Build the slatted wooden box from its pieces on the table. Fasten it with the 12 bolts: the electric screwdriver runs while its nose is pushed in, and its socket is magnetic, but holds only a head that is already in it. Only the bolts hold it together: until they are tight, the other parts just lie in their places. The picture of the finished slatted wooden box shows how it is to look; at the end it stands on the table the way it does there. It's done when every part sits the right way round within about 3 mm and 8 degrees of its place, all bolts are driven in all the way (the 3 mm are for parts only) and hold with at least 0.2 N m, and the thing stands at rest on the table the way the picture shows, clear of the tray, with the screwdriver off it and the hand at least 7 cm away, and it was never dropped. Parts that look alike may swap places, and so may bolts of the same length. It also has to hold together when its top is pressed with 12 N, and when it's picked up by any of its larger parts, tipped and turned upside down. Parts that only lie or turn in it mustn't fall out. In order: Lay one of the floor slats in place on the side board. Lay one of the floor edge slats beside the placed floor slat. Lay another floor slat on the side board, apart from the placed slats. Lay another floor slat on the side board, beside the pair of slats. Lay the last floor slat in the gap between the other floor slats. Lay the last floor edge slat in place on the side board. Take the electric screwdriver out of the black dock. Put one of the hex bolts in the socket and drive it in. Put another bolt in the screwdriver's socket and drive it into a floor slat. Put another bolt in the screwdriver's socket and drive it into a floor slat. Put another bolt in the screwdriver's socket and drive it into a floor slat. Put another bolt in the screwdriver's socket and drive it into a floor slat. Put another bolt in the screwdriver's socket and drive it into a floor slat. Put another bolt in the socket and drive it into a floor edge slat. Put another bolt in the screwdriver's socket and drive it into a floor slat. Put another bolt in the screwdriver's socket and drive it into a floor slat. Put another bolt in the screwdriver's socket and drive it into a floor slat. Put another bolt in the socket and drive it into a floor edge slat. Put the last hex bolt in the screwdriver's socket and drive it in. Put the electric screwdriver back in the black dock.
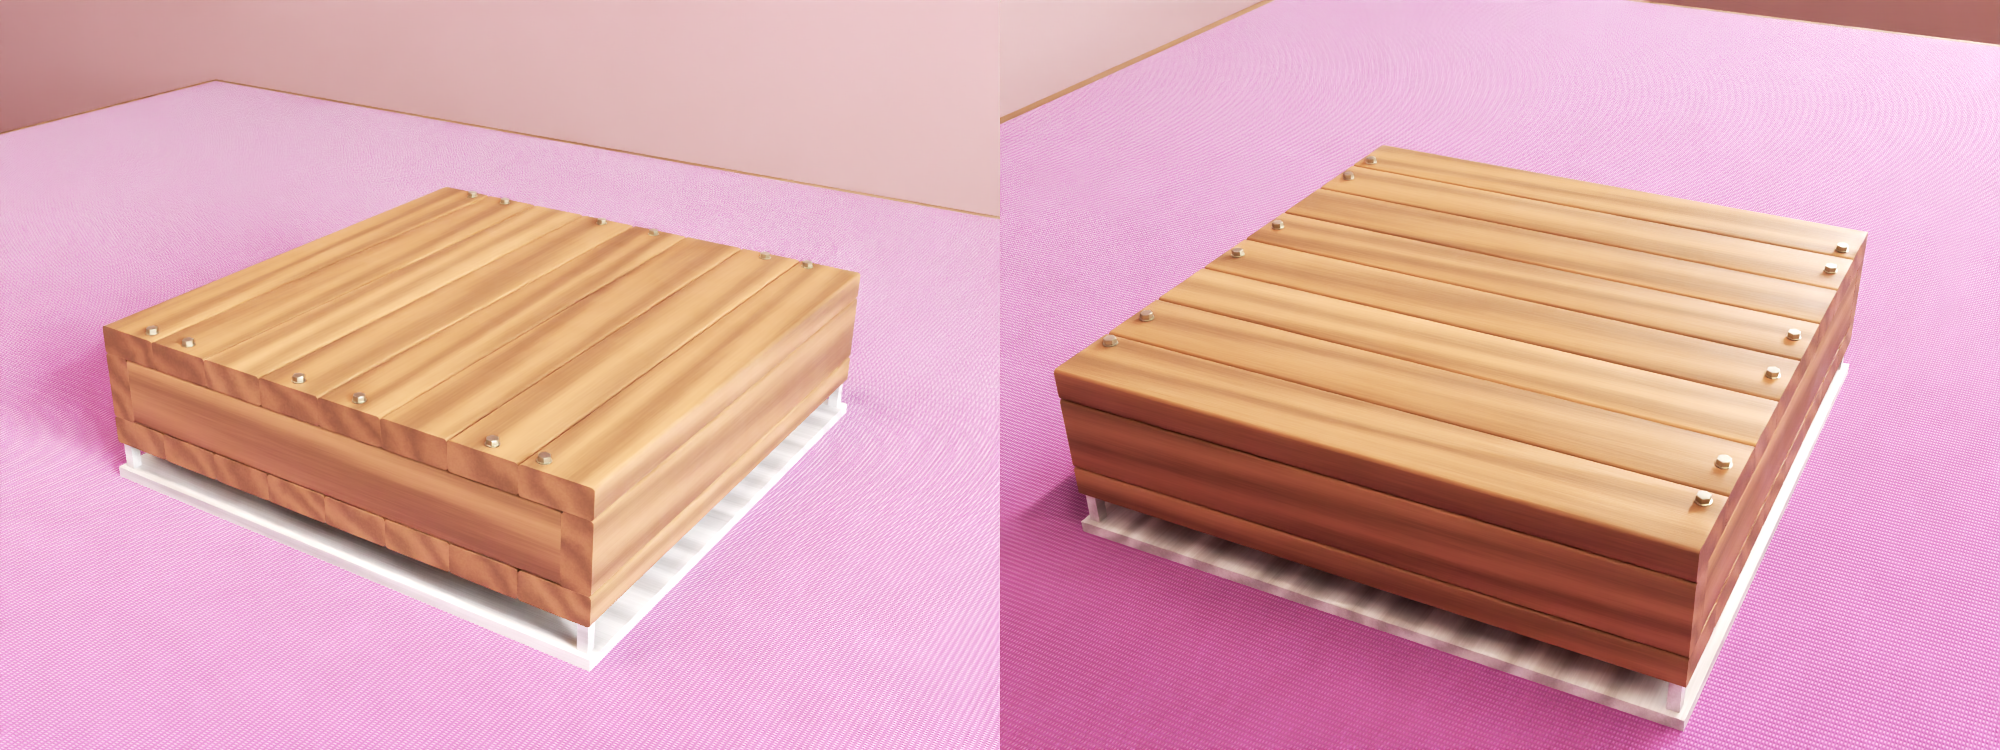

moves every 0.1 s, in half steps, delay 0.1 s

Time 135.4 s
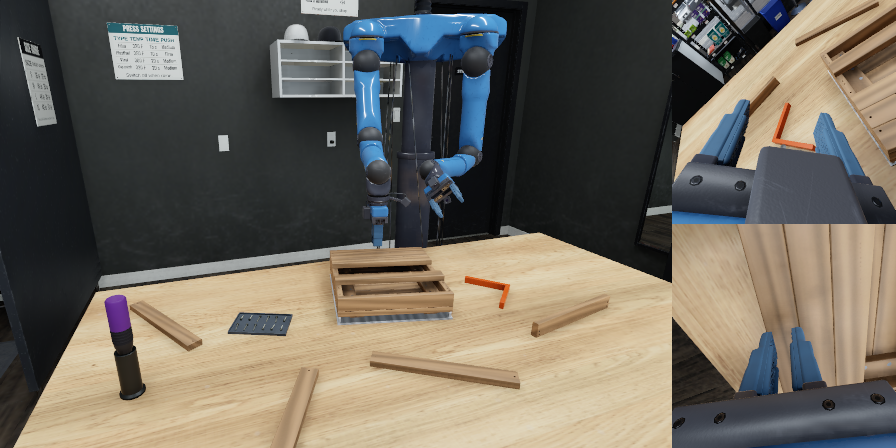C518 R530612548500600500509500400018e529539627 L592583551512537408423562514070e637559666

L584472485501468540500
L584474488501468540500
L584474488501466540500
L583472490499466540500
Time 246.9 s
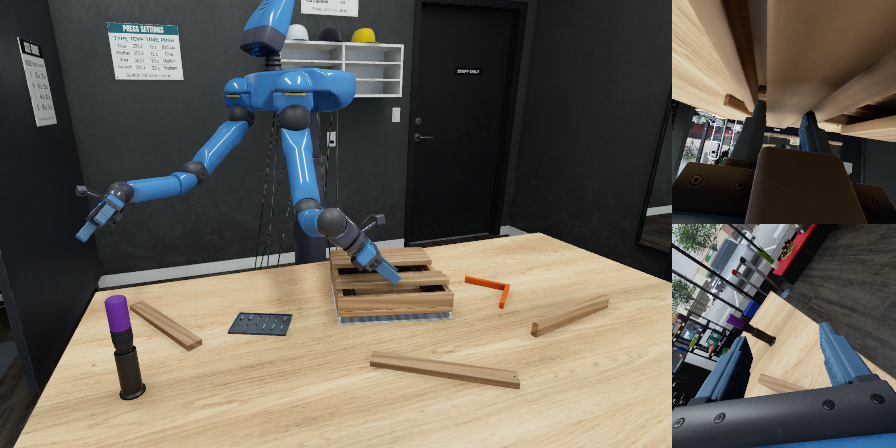C518 R328587505511522403422562506071e358570634 L538617492573568506491500600037e474592563

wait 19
L500500503500500500515
L500500503500500500509
hold
hold
hold
L500500500
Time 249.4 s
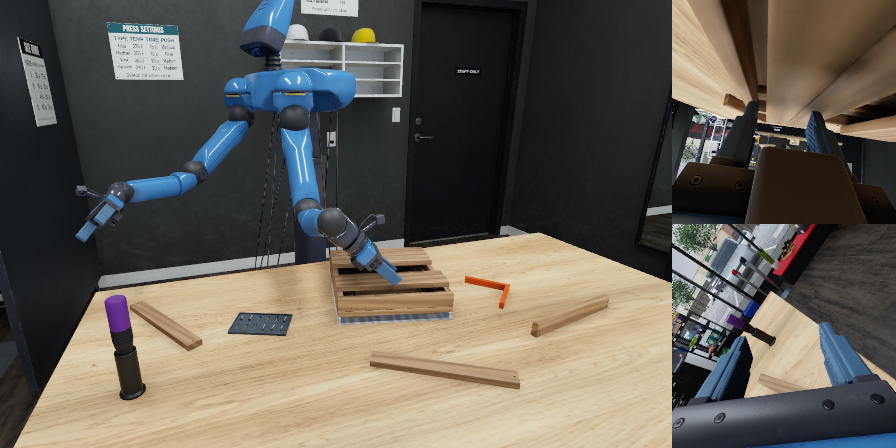C518 R328587506511522403422562506071e358570634 L538617492573568507491500600046e474592564

L501498498
L500492500
L500486500500500500472
L500488500
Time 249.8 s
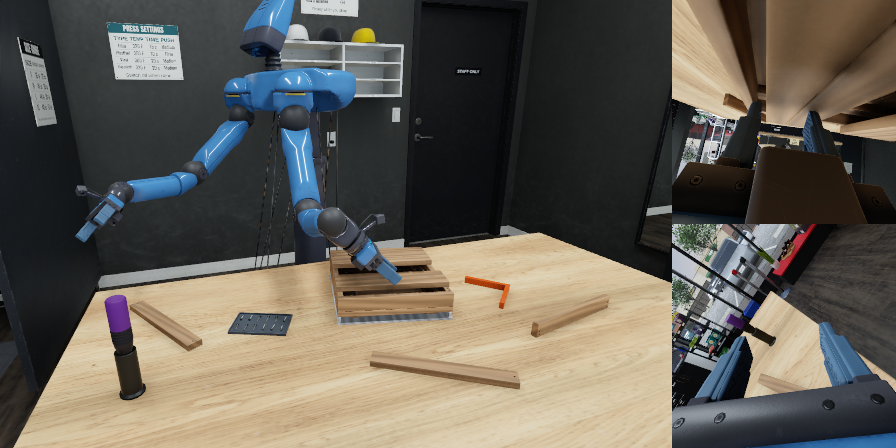C518 R328587505511522403422562506071e358570634 L538616492573568507491500600039e474592563

hold
hold
L500502500
L500506500
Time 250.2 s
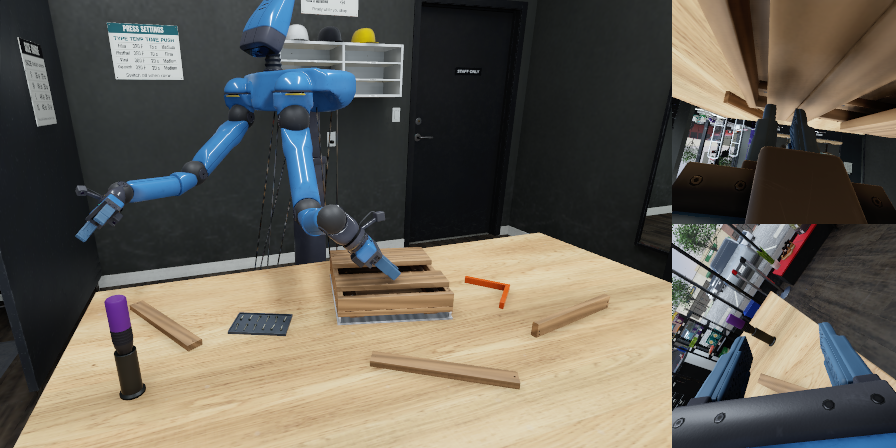C518 R328587505511522403422562506071e358570634 L538615492573568507491500600018e474592563

L499510502
L499510502
L500510500
hold
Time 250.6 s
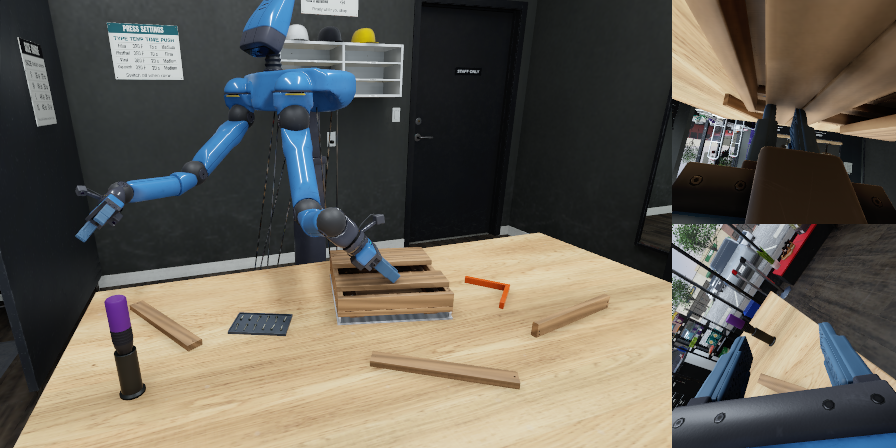C518 R328587506511522403422562506071e358570634 L538617492573568507491500600018e474592564

hold
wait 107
L500500500
L500494500
L500482497
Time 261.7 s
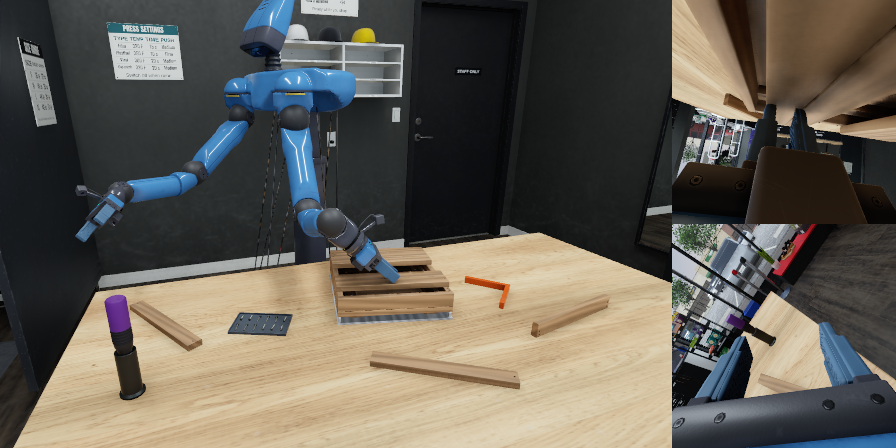C518 R328587506511522403422562506071e358570634 L538617492573568507491500600018e474592563

L501468493500502503500
L501466480501508506500
L502470463501514508540
L503480438500520513540
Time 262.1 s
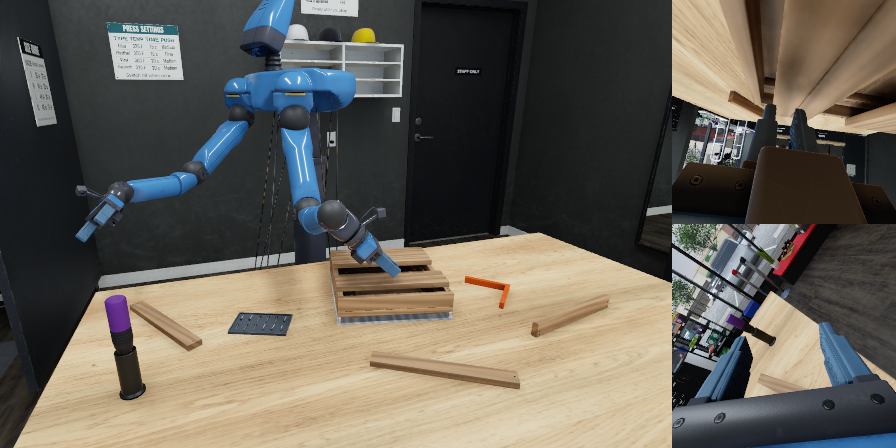C518 R328587506511522403422562506071e358570634 L538610487571571503497499600018e476589560

L502490417501528518540
L500496413501530518540
L501500422500528516540
L501500442500522513533
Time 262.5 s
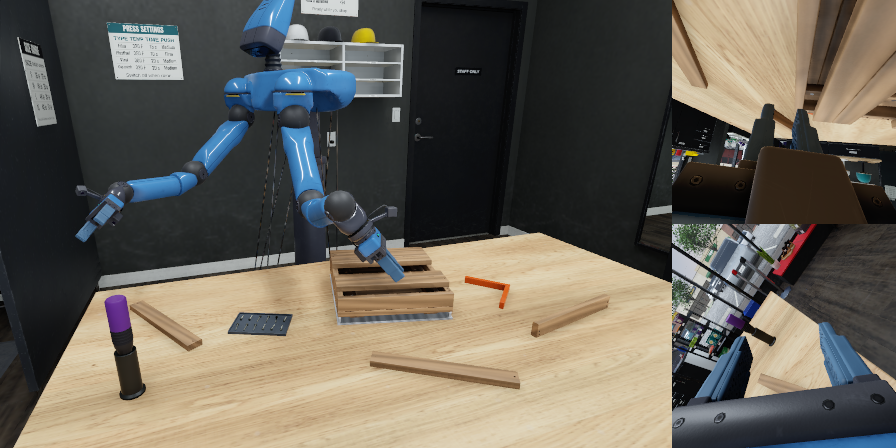C518 R328587505511522403422562506071e358570634 L538609471562578491515499599036e480578550

L499500460500514510500
L499500479499508504500
L499498494499504502500
hold
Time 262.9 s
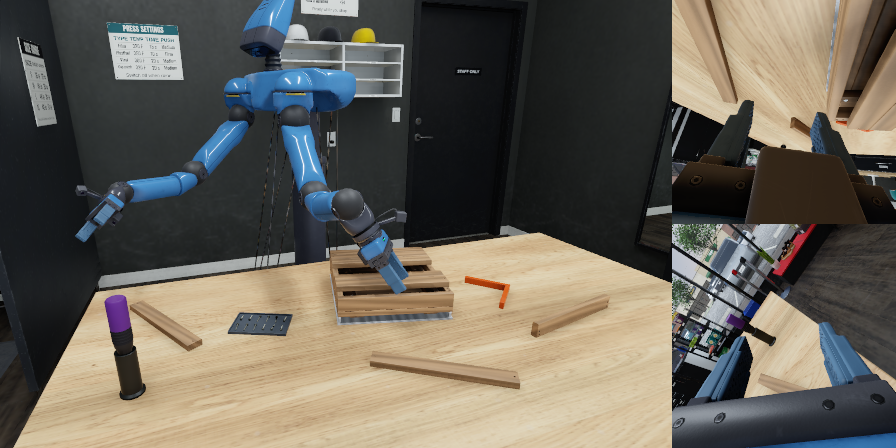C518 R328587505511522403422562506071e358570634 L538609464556582486525500597062e481574547

L500500500
hold
hold
L500498500
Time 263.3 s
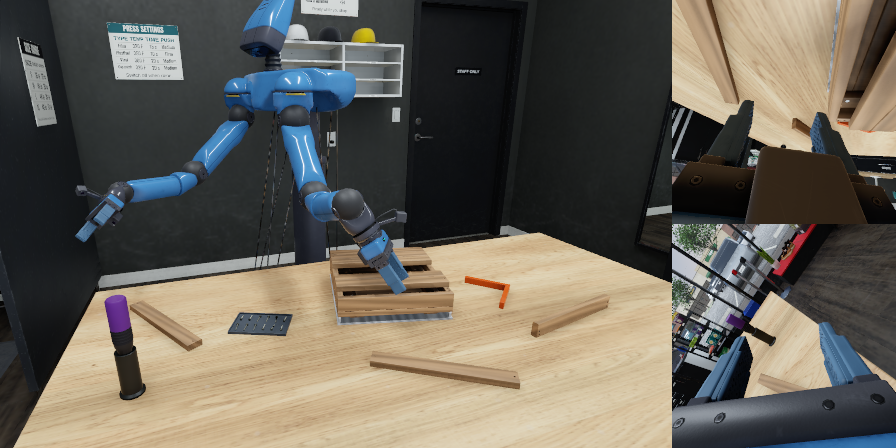C518 R328587505511522403422562506071e358570634 L538609464556582486525500597062e481574547

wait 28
B503502500
B509505500
B516510501
B522514501
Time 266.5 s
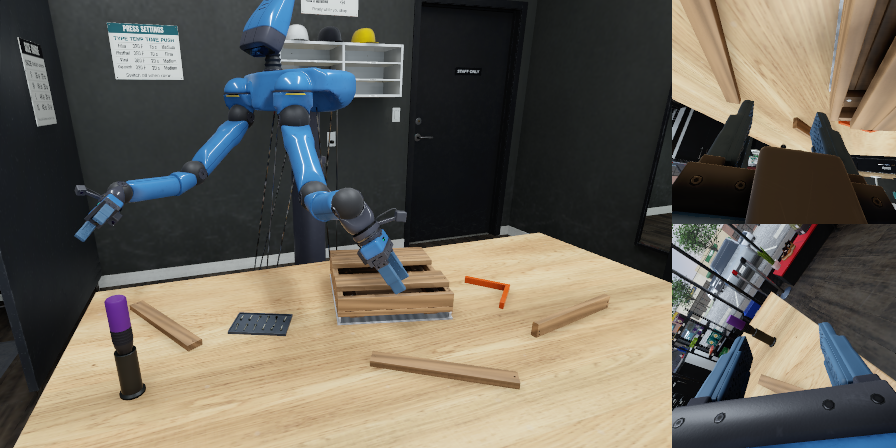C518 R327586503511522403422562505071e357570630 L537608462556582485525500597062e480574543

B527516501
B530518501
B531519501
B530518500
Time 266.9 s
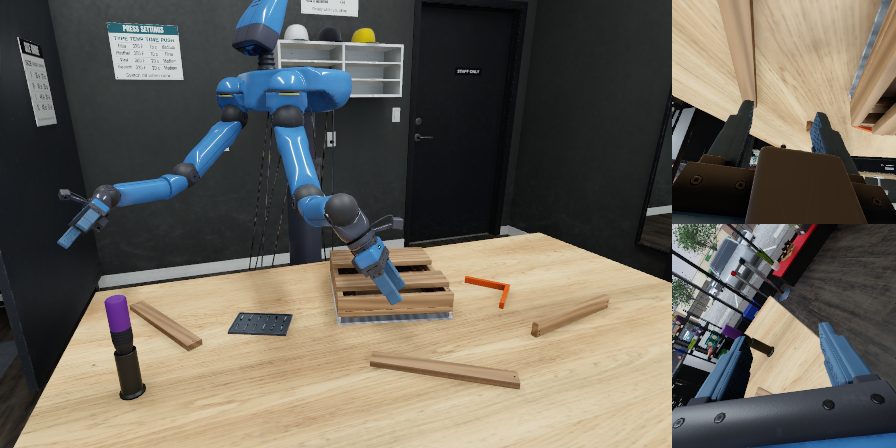C518 R322587487511522403422562505071e352570615 L532609446556582486524500597062e475574529

B527517501
B523515501
B518511501
B511506500
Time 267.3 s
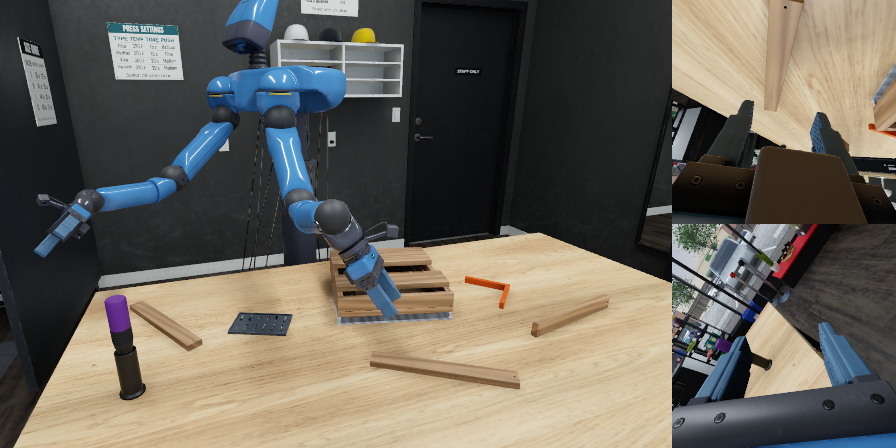C518 R318588474511522403422562505071e347570603 L529609434556582486524500597062e471574518

hold
hold
hold
hold
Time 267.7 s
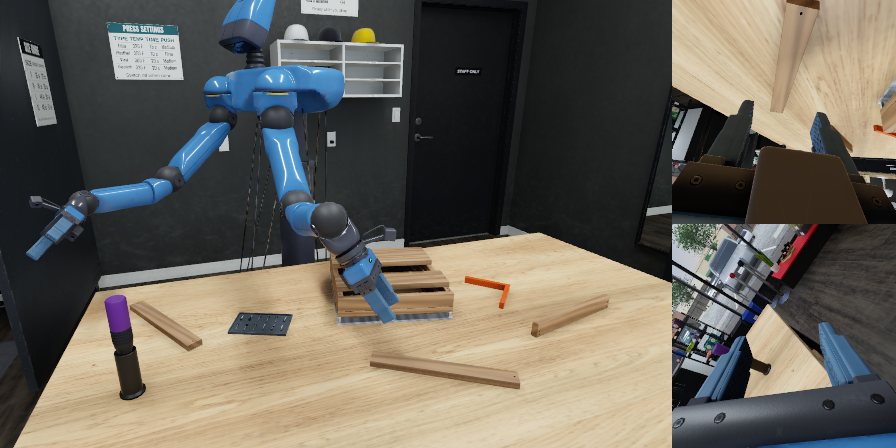C518 R318587475511522403422562505071e347570603 L528608434556582486524500597062e471574517

hold
hold
hold
hold
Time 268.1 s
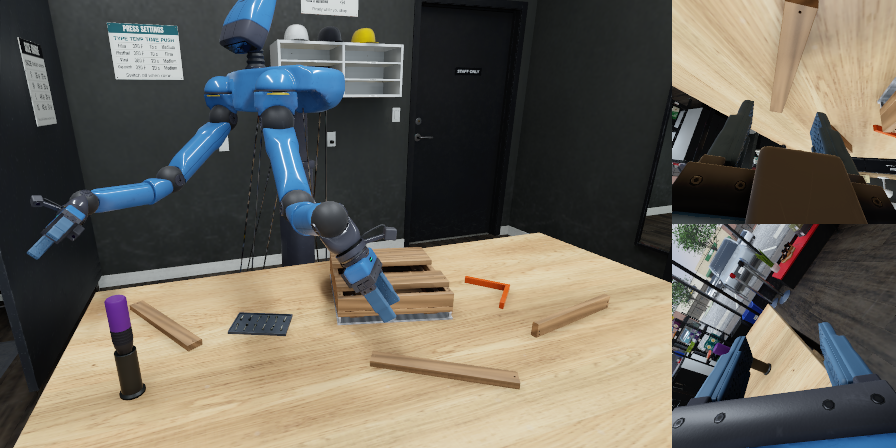C518 R318588474511522403422562505071e347570602 L528609433556582486524500597062e471574517

hold
hold
hold
hold
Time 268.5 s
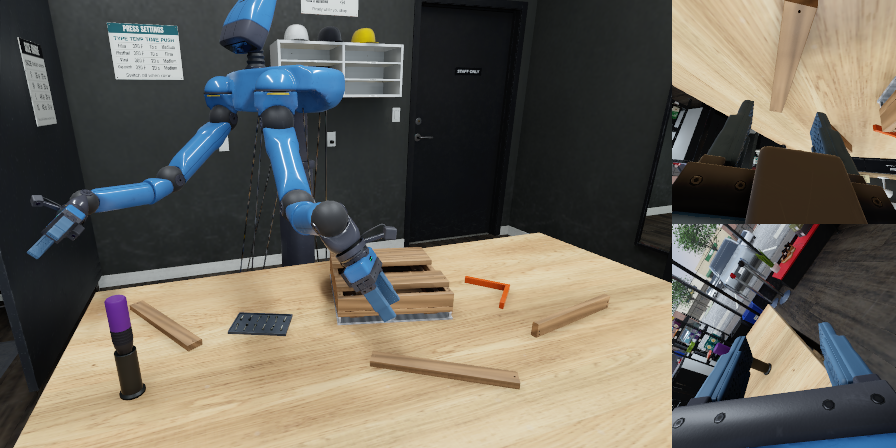C518 R318587474511522403422562505071e347570603 L528609434556582486524500597062e471574517

hold
hold
R502506501e500508500 L500506500
R500522500e500524500 L500522500e500524500
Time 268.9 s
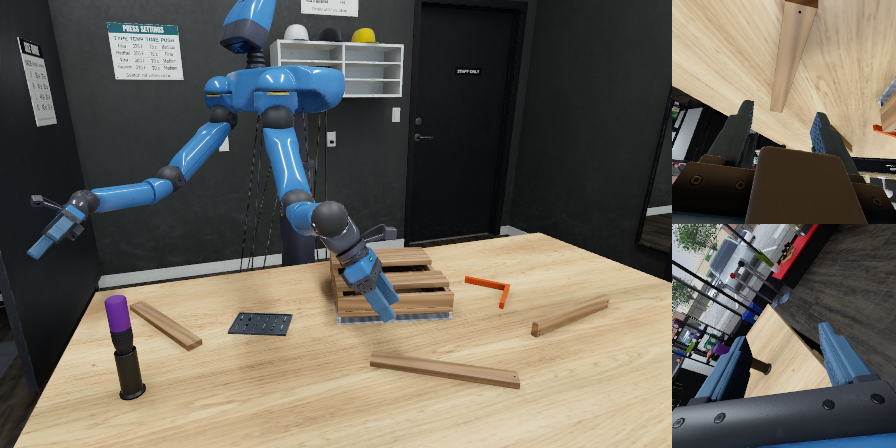C518 R318588474511522403422562505071e347571602 L528610433556582486524500597062e471574517

R500540500e500540500 L500538500e500540500
R498544499e500546500 L500544500e500546500
R500540500e500542500 L500542500e500544500
R500528500e500532500 L500528500e500532500
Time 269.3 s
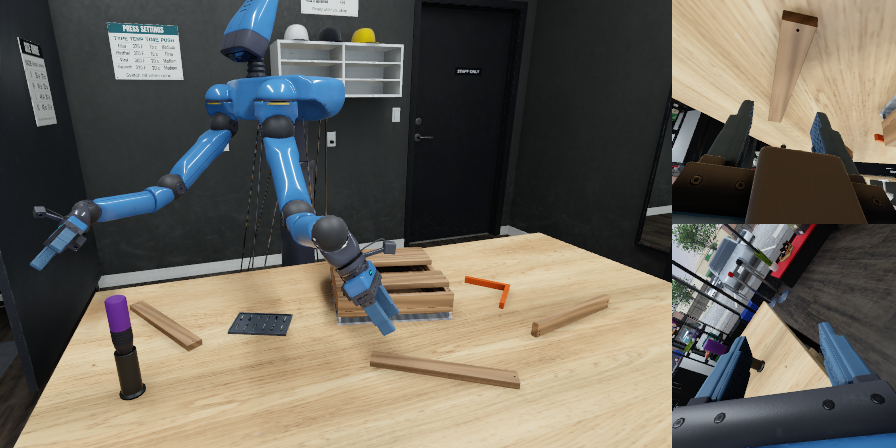C518 R318597474511522403422562505071e347580603 L528619433556582486524500597062e471584517

L502512501
R500500503
hold
L499500502
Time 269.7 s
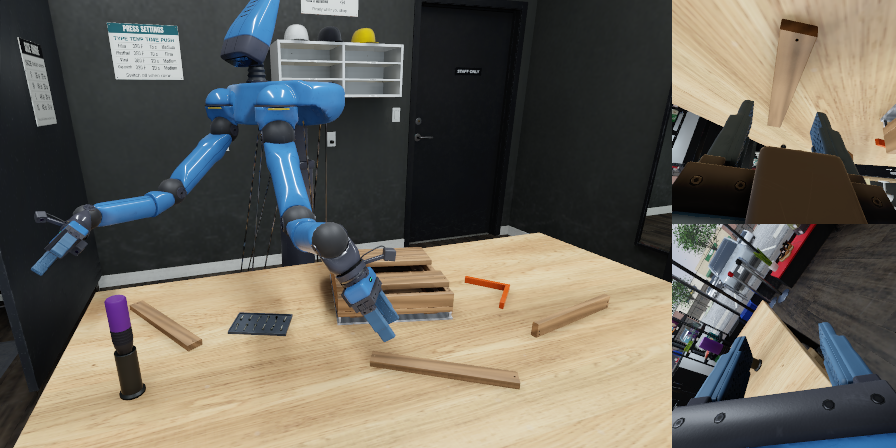C518 R318599474511522403422562505071e347582603 L528620433556582486524500597062e471585517

hold
hold
R500500500
hold
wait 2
